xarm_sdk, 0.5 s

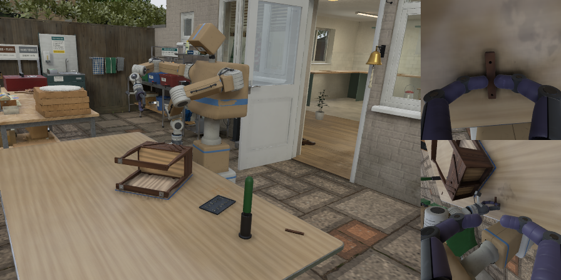R 386 -179 281, 0 71 -70, 0 -70 -71, 23, tips 0 -20 130, 0 20 131. L 257 59 -3, 0 0 -100, 7 -100 0, 7, tips 0 12 128, 0 -11 128. Base. Camera 880 1717 654, -43 -86 -28, -90 44 4
right.set_servo_cartesian([385.5, -178.6, 281.0, -134.7, 0.1, 0.1])
right.set_gripper_position(153)
right.move_thumb(0.0, -19.7, 130.1)
right.move_index(0.0, 19.6, 130.6)
left.set_servo_cartesian([257.1, 59.0, -3.2, -179.9, 0.0, 4.2])
left.set_gripper_position(45)
left.move_thumb(0.0, 12.3, 128.0)
left.move_index(0.0, -11.1, 128.0)
base.move(0.0, 0.0, 0.0)

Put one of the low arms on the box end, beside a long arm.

right.set_servo_cartesian([385.5, -178.6, 281.0, -134.6, 0.2, 0.1])
right.set_gripper_position(154)
right.move_thumb(0.0, -19.0, 130.2)
right.move_index(0.0, 19.7, 130.6)
left.set_servo_cartesian([256.5, 59.3, 9.5, -179.9, 0.0, 4.2])
left.set_gripper_position(0)
left.move_thumb(0.0, 5.6, 125.5)
left.move_index(0.0, -0.5, 123.6)
